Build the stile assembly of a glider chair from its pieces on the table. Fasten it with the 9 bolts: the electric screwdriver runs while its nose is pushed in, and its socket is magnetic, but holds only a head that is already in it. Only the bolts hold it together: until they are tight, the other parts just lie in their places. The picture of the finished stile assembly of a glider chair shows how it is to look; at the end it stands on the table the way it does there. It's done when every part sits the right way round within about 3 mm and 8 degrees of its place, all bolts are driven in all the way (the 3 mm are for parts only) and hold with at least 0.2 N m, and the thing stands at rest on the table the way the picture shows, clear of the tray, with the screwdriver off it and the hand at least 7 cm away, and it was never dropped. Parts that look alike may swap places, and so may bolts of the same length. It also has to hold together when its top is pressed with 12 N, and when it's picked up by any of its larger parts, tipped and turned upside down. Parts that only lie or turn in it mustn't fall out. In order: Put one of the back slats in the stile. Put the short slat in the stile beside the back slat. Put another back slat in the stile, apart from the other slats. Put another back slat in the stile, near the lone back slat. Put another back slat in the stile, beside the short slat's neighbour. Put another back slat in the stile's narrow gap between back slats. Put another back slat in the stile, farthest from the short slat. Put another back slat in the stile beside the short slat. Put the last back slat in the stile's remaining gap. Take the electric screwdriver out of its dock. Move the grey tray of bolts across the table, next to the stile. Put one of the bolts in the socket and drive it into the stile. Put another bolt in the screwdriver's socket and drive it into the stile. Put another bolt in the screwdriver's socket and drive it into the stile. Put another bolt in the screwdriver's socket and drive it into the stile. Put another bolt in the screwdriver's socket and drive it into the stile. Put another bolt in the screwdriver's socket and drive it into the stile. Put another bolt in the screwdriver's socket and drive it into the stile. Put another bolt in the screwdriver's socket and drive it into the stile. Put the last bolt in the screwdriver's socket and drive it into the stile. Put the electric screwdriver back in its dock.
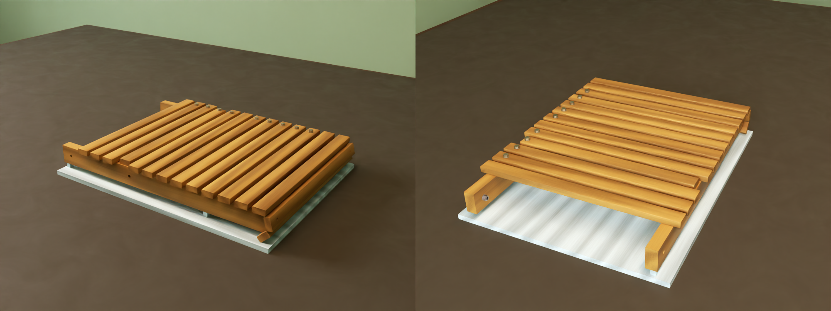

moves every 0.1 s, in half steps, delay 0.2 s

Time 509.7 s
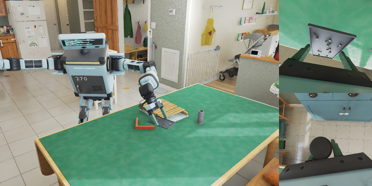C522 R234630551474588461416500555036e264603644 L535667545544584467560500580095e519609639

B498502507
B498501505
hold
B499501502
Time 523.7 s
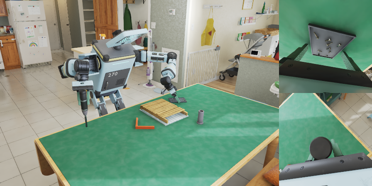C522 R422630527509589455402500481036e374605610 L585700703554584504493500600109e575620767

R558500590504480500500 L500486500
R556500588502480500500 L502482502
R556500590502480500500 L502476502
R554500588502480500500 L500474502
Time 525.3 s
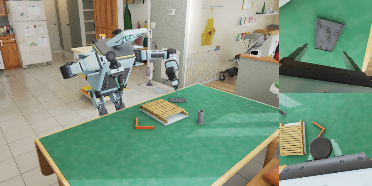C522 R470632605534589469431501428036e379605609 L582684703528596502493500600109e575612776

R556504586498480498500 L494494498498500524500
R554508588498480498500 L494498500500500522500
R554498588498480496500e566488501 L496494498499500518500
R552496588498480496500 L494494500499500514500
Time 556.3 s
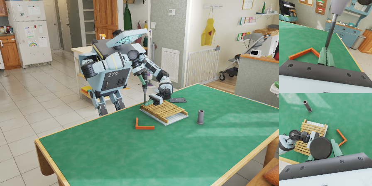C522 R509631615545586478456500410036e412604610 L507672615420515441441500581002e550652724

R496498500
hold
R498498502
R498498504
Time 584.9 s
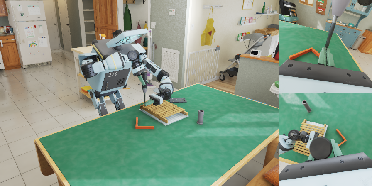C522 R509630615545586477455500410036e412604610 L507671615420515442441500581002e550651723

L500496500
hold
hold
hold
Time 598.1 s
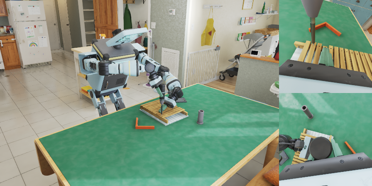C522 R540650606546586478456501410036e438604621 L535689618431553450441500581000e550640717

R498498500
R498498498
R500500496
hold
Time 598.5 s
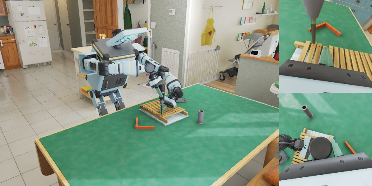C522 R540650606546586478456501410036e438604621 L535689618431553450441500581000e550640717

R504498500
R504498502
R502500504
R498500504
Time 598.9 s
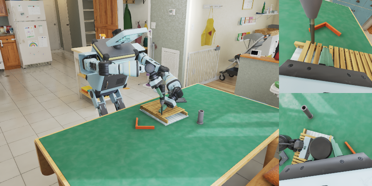C522 R540651606545586478456501410036e438604622 L535689618431553450441500581000e550640717

hold
hold
R498500500
hold
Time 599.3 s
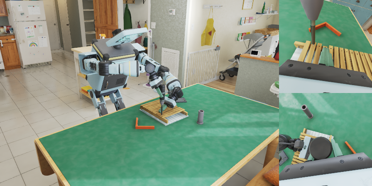C522 R540651606545586478456500410036e438605621 L535689618431553450441500581000e550640717

hold
R500500500
hold
R500500500
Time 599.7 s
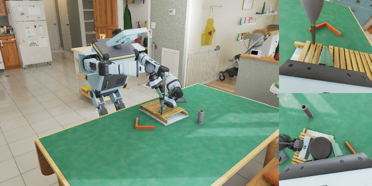C522 R540651606546586478456501410036e438605621 L535689618431553450441500581000e550640717

hold
R500500500
R500500500
R500500500
hold
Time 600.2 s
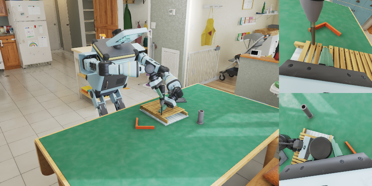C522 R540652606546586478456501410036e438605621 L535689618431553450441500581000e550640717

R500500500
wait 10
R500500498
hold
R502498496
R500498498
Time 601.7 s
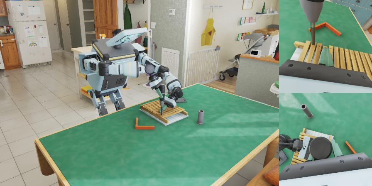C522 R540652606546586479456501410036e438605621 L535689618431553450441500581000e550640717

R500498502
hold
R498498504
R498498504
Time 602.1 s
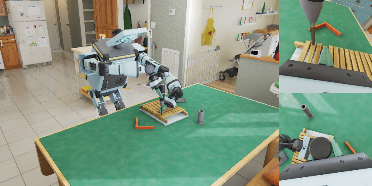C522 R540652606546586478456501410036e438605621 L535689618431553450441500581000e550640717

R498500504
hold
hold
hold
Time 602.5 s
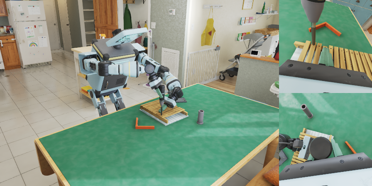C522 R540652606546586478456500410036e438605621 L535689618431553450441500581000e550640717

R500498500
hold
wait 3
Re502532498
hold
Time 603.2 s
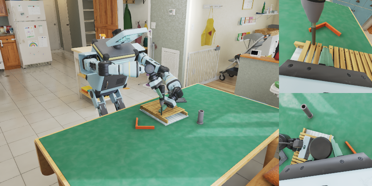C522 R540652606546586478456500410036e438605621 L535689618431553450441500581000e550640717

hold
hold
hold
hold
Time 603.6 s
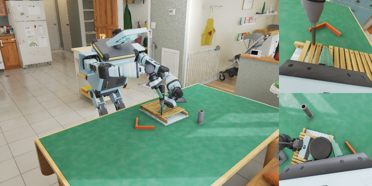C522 R540652606546586478456500410036e438609621 L535689618431553450441500581000e550640717

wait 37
R500502500
R500506498
R500512498
R500514498
R500512500
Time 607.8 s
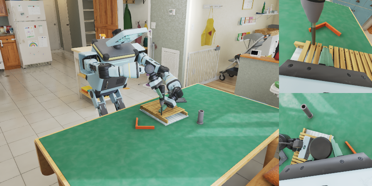C522 R540652606546586478456500410036e438609621 L535689618431553450441500581000e550640717

R500514500
R500514500
R500514500
R500516500
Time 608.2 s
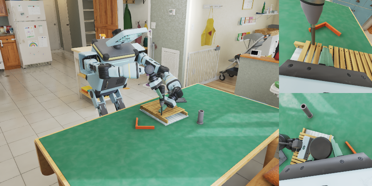C522 R540653606546586478456500410036e438610621 L535689618431553450441500581000e550640717

hold
R500518498
hold
hold
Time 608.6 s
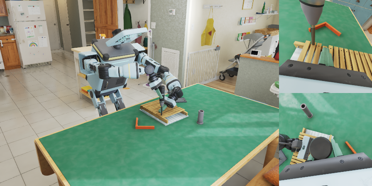C522 R540653606546586478456500410036e438610621 L535689618431553450441500581000e550640717

hold
hold
R500518500
hold
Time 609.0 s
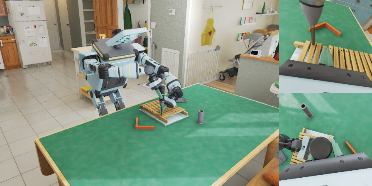C522 R540653606546586478456500410036e438610621 L535689619431553450441500581000e550640717

R500518498
hold
hold
R500518500
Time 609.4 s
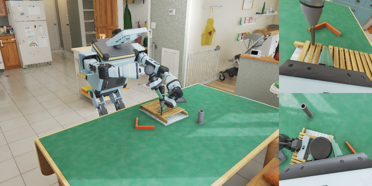C522 R540654606546586478456500410036e438610621 L535689619431553450441500581000e550640717

hold
R500518498
hold
hold
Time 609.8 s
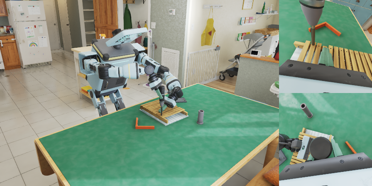C522 R540654606546586478456500410036e438610621 L535689619431553450441500581000e550640717

R502518500
hold
R500518500
R500518498
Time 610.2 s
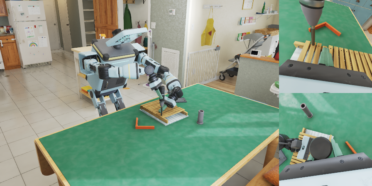C522 R540654606546586478456500410036e438610621 L535689619431553450441500581000e550640717

hold
hold
R500518500
hold
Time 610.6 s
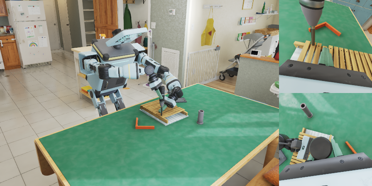C522 R540654606546586478456500410036e438610621 L535689618431553450441500581000e550640717

R500520498
hold
hold
hold
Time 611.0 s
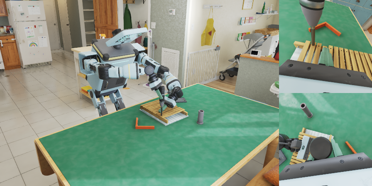C522 R540654606546586478456500410036e438611621 L535689619432553450441500581000e550640717

hold
hold
hold
hold
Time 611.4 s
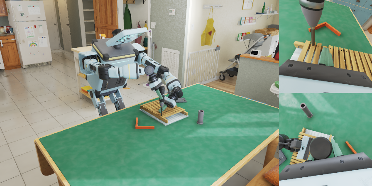C522 R540654606546586478456500410036e438611621 L535689619431553450441500581000e550640717

hold
hold
hold
hold
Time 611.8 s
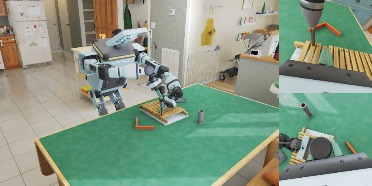C522 R540654606546586478457500410036e438611621 L535689618431553450441500581000e550640717

hold
hold
hold
hold
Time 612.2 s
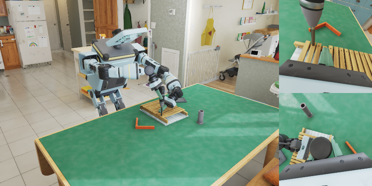C522 R540654606546586478456501410036e438611621 L535689618431553450441500581000e550640717

hold
hold
hold
hold
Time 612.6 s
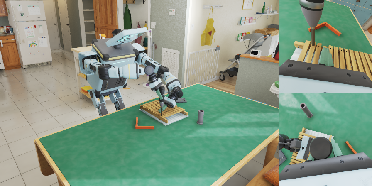C522 R540654606546586478456501410036e438611621 L535689618431553450441500581000e550640717

hold
hold
hold
hold
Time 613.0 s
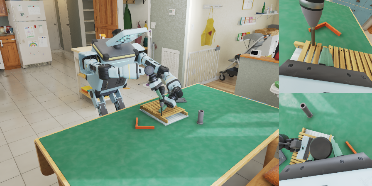C522 R540654606546586478456500410036e438611621 L535689618431553450441500581000e550640717

hold
hold
hold
hold
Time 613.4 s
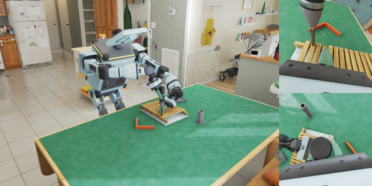C522 R540654606546586478456500410036e438611621 L535689618431553450441500581000e550640717

hold
hold
hold
hold
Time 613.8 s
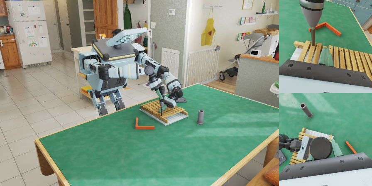C522 R540654606546586478456500410036e438611621 L535689618431553450441500581000e550640717

hold
hold
hold
hold
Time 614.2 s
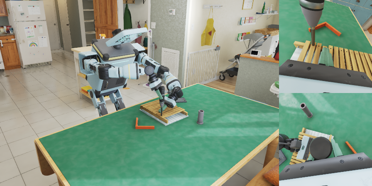C522 R540654606546586478456500410036e438611621 L535689618431553450441500581000e550640717

hold
hold
hold
hold
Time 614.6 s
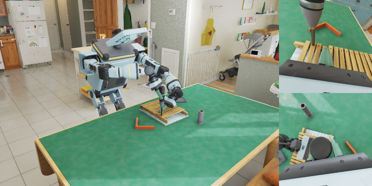C522 R540654606546586478456500410036e438611621 L535689618431553450441500581000e550640717

hold
hold
hold
hold
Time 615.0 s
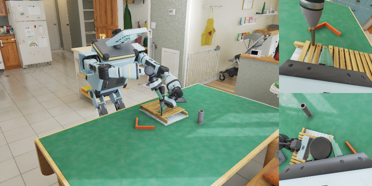C522 R540654606546586478456500410036e438611621 L535689618431553450441500581000e550640717

hold
hold
hold
hold
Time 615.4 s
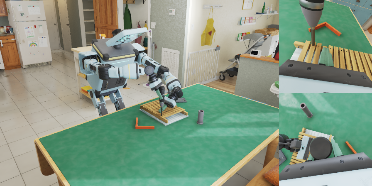C522 R540654606546586478456500410036e438611621 L535689618431553450441500581000e550640717

hold
hold
hold
hold
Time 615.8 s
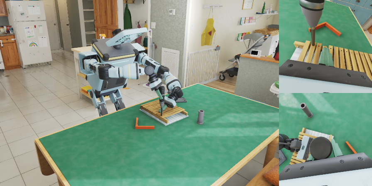C522 R540654606546586478456500410036e438611621 L535689618431553450441500581000e550640717

hold
hold
R500518500
hold
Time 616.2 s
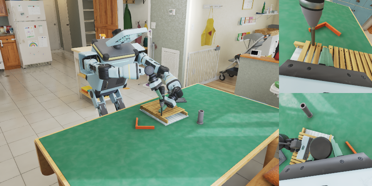C522 R540654606546586478456500410036e438611621 L535689618431553450441500581000e550640717

hold
hold
hold
hold
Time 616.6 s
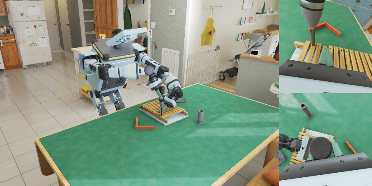C522 R540654606546586478456500410036e438611621 L535689618431553450441500581000e550640717

R500514498
R500510500
R500502500
R500490500
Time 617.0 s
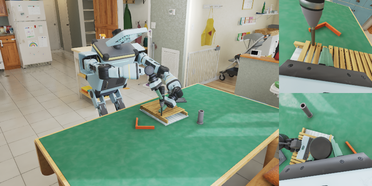C522 R540654606546586478456500410036e438611621 L535689618431553450441500581000e550640717

R500482500
R500466500
R500446502
R498442502 L502496504
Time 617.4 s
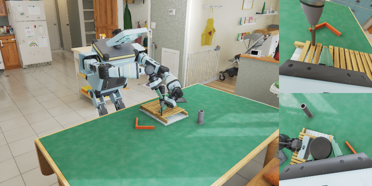C522 R540653606546586478456500410036e438610621 L535689618431553450441500581000e550640717

R500446500 L506488506
R500458500 L513472509
R500472500 L519460515500502498514
R498486498 L526454528501504492509
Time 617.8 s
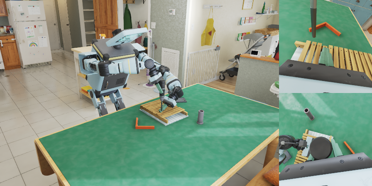C522 R540642606545586478456501410036e438604622 L536687619431553450441500581000e551639718

R498494500 L531452538499506486523
L536454555498512478500
L537458569496516470525
L541460575496520466500e547444566
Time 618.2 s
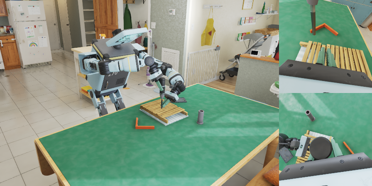C522 R540638606546586478456501410036e439602622 L542677626434558452444505583020e561631727

L544462577499522464511
L546470582499526464500
L548478584499526464500
L548492586503528462500
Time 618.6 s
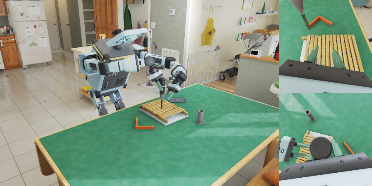C522 R540639606545586478456501410036e439603622 L550670640443571459458518589048e568622738

L548500588503530462500
L548510590505532464500e512472557
L548518590507532464505
L546524586506532466500
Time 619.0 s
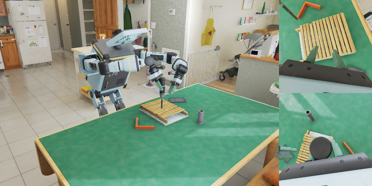C522 R540638606546586478456501410036e439603622 L562667661460587471487526596048e573614755

L544534585508532469500
R500496500 L542540581510530471497
L540548579512530473500
L540556579512530475500
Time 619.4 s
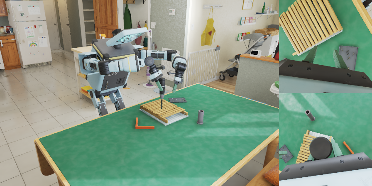C522 R540639606545586478456501410036e438602622 L570672678475595482512522597053e574612764

L542558579512528477500
L537556571512526479500e500506534
L530554556509522483500
L519550538507514488500
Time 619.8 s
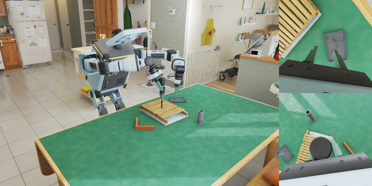C522 R540638606546586478456501410036e439602622 L579683695491599494537509593050e575614773

L511546521504508494500
L505536508
L502524502
hold
